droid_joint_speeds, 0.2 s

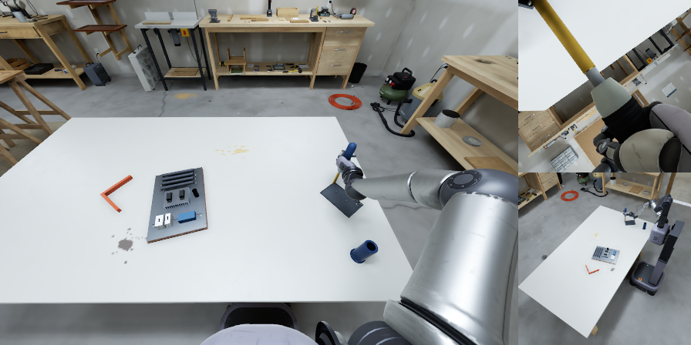R joints 115 42 13 90 -20 50 -115, 638 -376 903, 68 -73 -8, 71 68 -18, 0, tips 14 55 98, 17 61 105, 4 32 102, -11 49 102. Torso joints 741. Base. Head 0 50. Camera 129 -2 1410, 65 0 -76, 0 -100 0

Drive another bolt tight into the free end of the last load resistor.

[0.03, 0.01, -0.01, 0.03, 0.00, 0.00, -0.01, 1.00, 0.000, 0.000, 0.000, 0.000, 0.000, 0.000, 0.000, 0.000, 0.000, 0.000, 0.000, 0.000, 0.000, 0.000, 0.000, 0.00, 0.00, 0.00]
